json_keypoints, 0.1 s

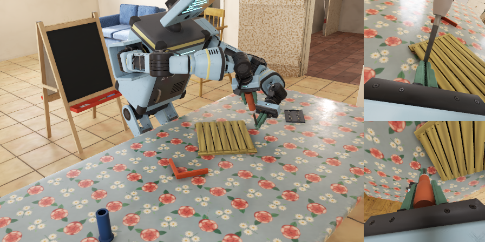R 588 -14 221, -4 43 -90, -87 -46 -18, 34. L 581 66 74, 8 -86 -51, -100 -9 0, 3. Base. Camera 1414 -1212 810, -66 62 -43, 70 71 -4
{"right": {"points": [593.1, -65.1, 329.2, 611.8, -1.2, 225.8, 564.7, -26.1, 216.1]}, "left": {"points": [572.0, 168.7, 135.0, 570.0, 64.6, 74.3, 592.6, 66.7, 74.2]}, "base": [0.0, 0.0, 0.000]}

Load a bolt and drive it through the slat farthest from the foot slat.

{"right": {"points": [592.5, -64.6, 328.8, 596.4, -8.6, 222.3, 579.1, -17.8, 218.7]}, "left": {"points": [571.9, 168.2, 136.2, 568.5, 63.6, 76.1, 594.0, 65.9, 76.0]}}
